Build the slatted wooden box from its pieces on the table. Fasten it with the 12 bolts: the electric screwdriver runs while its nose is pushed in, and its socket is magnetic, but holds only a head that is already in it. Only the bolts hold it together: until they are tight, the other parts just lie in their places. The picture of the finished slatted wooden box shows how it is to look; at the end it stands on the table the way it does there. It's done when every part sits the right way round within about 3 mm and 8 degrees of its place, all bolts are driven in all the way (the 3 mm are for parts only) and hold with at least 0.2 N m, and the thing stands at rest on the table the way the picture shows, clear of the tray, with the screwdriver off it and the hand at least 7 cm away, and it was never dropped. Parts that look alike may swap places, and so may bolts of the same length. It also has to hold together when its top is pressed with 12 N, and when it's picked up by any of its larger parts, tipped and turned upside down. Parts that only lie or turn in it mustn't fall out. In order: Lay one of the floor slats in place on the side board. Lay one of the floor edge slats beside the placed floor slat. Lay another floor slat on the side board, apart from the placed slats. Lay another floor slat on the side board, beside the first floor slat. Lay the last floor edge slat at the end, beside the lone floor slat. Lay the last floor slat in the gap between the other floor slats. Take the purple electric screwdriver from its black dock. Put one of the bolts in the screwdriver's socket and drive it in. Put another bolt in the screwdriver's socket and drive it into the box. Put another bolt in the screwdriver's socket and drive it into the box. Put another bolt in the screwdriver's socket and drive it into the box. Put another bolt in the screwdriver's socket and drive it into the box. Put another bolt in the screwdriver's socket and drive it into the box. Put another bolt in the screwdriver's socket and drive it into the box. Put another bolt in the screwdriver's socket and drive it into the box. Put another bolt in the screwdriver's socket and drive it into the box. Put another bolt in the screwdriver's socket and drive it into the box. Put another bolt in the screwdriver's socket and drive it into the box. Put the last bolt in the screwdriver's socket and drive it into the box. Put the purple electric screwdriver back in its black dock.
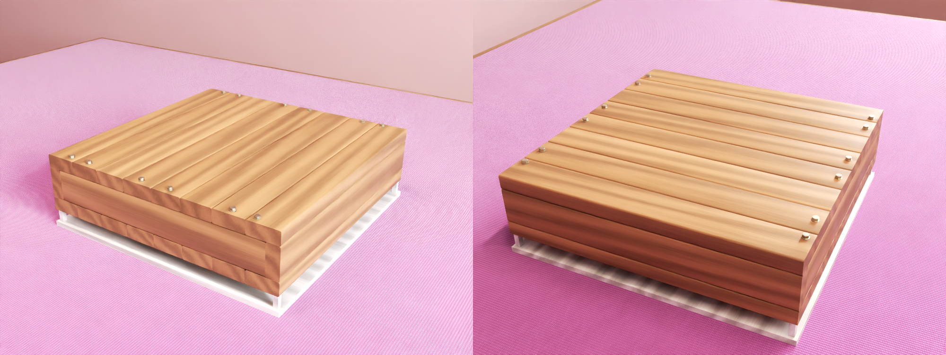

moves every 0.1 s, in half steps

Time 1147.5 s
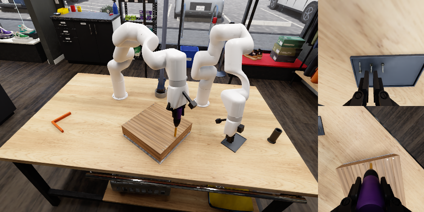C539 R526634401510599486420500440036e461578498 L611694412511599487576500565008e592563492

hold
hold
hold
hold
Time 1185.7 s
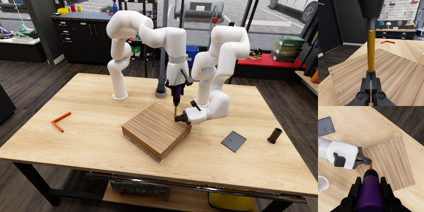C539 R525617421509599487412502453036e451568510 L528662422402511485485501599002e591564487

hold
hold
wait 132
L500502500500500500514
L500502500500500500510
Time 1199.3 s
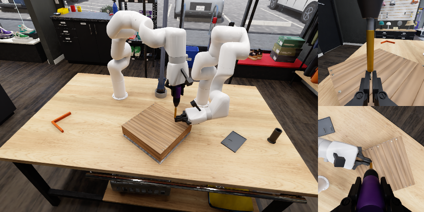C539 R525617420509599486412501453036e451568510 L528662422402511485485501599011e591564487

hold
hold
L504500500
L510500501
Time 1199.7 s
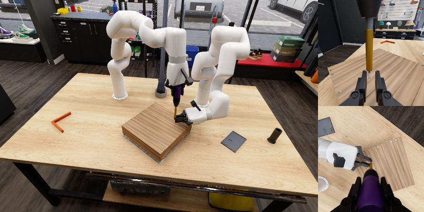C539 R525617421509599486412501453036e451568510 L529662422402511485485501599016e591564487

L520500500502500500493
L530502501506498497500
R502502496500498500500 L542506500515498490500
R507508485500494500500 L554514498526496483500
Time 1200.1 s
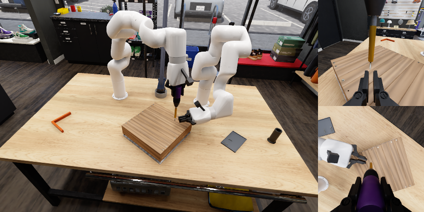C539 R525618420509599486412501452036e451568510 L536663422402516485484494598008e592564489

R513520472500490502500 L564518493540492478500
R524530457502484502500e545532467 L570524493555488472500
R527536449502482502500 L570526493563484469500
R523540449500484502500 L569526491565478469500
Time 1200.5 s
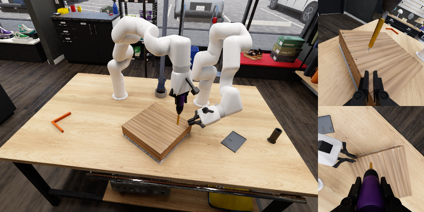C539 R530624411509599488418501443036e459574503 L550668421409540487470461587008e591562496

R518534460500488500500 L571524489565474467500
R510524481500492500500 L573526486563470467500
R503510494 L573526486559468466500
L569528489559464466500
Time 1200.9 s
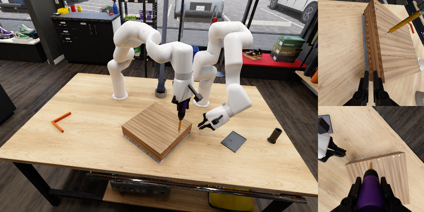C539 R532629407509599489421501439036e462578499 L566674418424565492442439554008e591561499

L567526487555460464500
L565530489552458462500
L569528489548454461500
L569528489546452461500
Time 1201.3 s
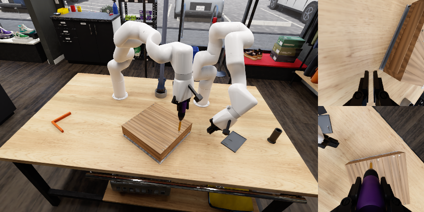C539 R532629407509599489421501439036e462578499 L580679416445584498416446509008e591562497

L571528489542450459500
L573528488538448458500
L573528488534446456500
L571526489530446459500
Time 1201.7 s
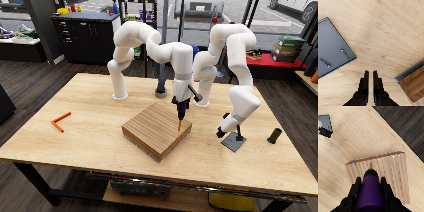C539 R532629407509599489421500439036e462578499 L595685413471596506410475464008e593563493

L561530492524452461500
L550532493519462468500
L530534495514474478500
L520532498509484487500
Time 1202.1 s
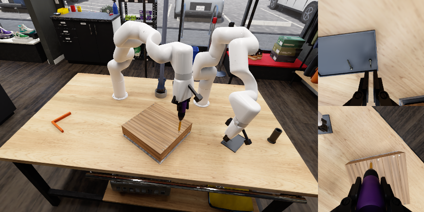C539 R532629407509599489421500439036e462578499 L605691412487598513420498440008e594565486

L506524501503494494500
L500512500
L500506500
hold
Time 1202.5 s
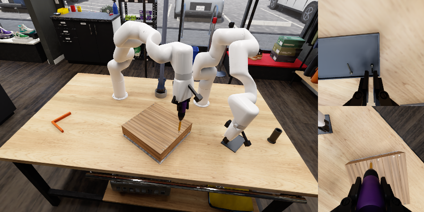C539 R532629407509599489421501439036e462578499 L605694412489598514421500439008e594566483

hold
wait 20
R502498502
R504500504
R506502503
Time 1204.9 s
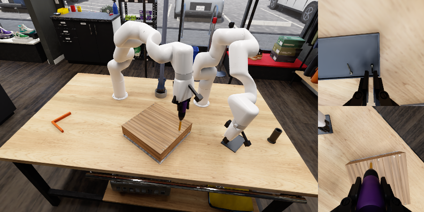C539 R532629407509599489420501439036e462578499 L605694412489598514421500439008e594566483

R504506502
R502508500
R500508502
R498506502
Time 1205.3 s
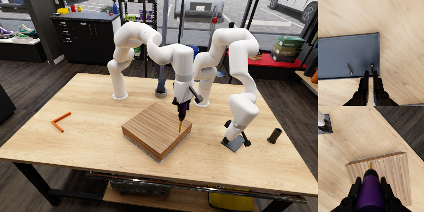C539 R533631408509599489420501439036e462578499 L605694412489598514421500439008e594566483

R498504500
R500502500
R500506502
R500508502
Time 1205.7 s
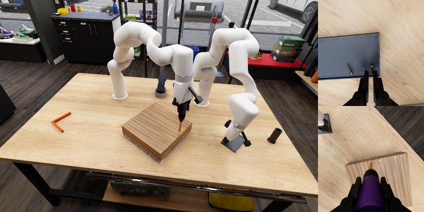C539 R533632408509599488420500439036e462578499 L605694412489598514421500439008e594566483

R498512502
R498514502
hold
hold
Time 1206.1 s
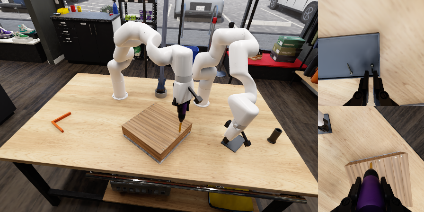C539 R532633408510599488421501439036e462578500 L605694412489598514421500439008e594566483

hold
hold
hold
hold
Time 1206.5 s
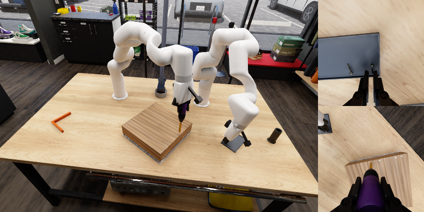C539 R533633408510599488421501439036e462578500 L605694412489598514421500439008e594566483

hold
hold
R500508500
R500502500
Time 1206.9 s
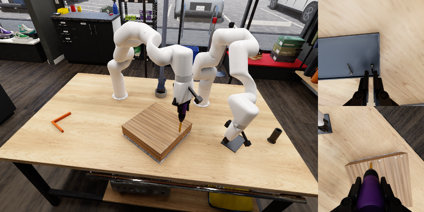C539 R533632408510599488421501439036e462578500 L605694412489598514421500439008e594566483

R500494502
R500484504
R500478504
R498476500
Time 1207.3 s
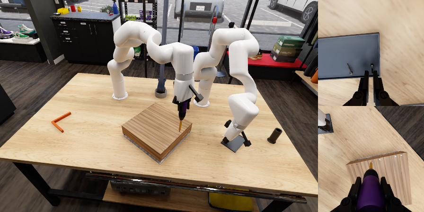C539 R533630409509599489421501439036e462578499 L605694412489598514421500439008e594566483

R496486498
hold
hold
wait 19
R500498498
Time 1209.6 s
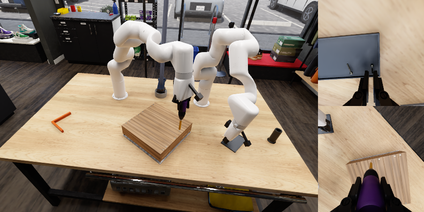C539 R532629408509599489421501439036e462578499 L605694412489598514421500439008e594566483

R502502496
R502506496
R500510498
R500508500
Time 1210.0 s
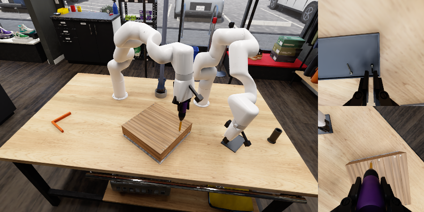C539 R532630408509599489421501439036e462578499 L605694412489598514421500439008e594566483

R500506500
R500504502
R500504502
R500504500
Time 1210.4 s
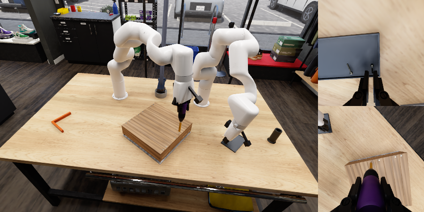C539 R532632408509599489421501439036e462578499 L605694412489598514421500439008e594566483

R502504500
R500508500
R500512500
R498514500
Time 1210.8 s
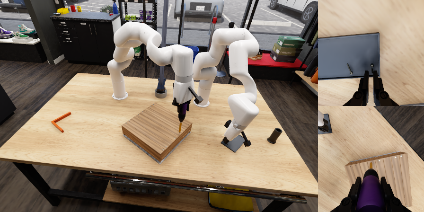C539 R533632408509599488421501439036e462578499 L605694412489598514421500439008e594566483

hold
hold
hold
hold
